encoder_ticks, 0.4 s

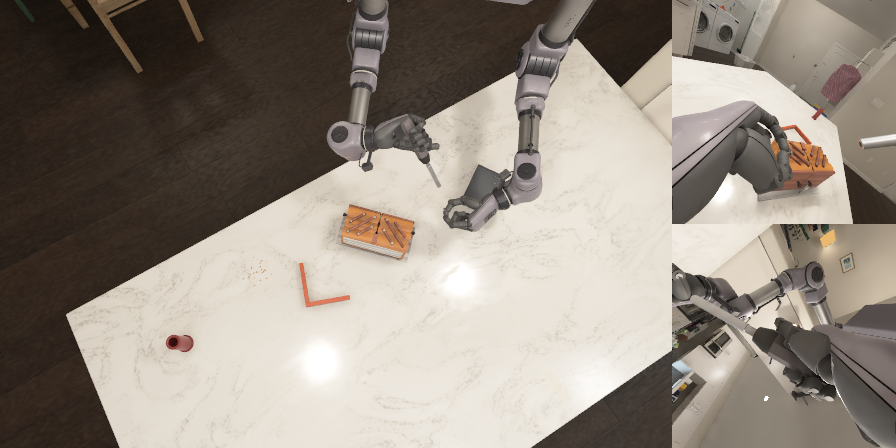R joints -7 -1 90 -71 94 -23, 373 -33 409, 56 70 44, -78 63 -1, 0, tips 65 96 78, 20 32 76, 5 29 63, -10 28 59, -27 39 71. L joints -4 0 93 68 -59 -2, 435 48 188, -11 -92 -38, -99 11 3, 0, tips 16 -41 108, 21 -52 109, 5 -44 67, -12 -41 60, -27 -39 55. Torso joints 630. Base. Camera 864 -172 1358, -28 -5 -96, -16 99 0
1973,2040,3067,1246,3113,1782,0,65,96,78,20,32,76,5,29,63,-10,28,59,-27,39,71,2003,2045,3104,2823,1375,2023,0,16,-41,108,21,-52,109,5,-44,67,-12,-41,60,-27,-39,55,630,0,0,2048

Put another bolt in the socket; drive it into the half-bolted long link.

1979,2009,3042,1163,3081,1746,0,65,95,80,20,33,71,5,31,59,-10,29,56,-27,40,69,2031,2034,3112,2750,1289,2069,0,17,-43,107,21,-48,107,5,-44,67,-11,-41,60,-27,-39,54,630,0,0,2048
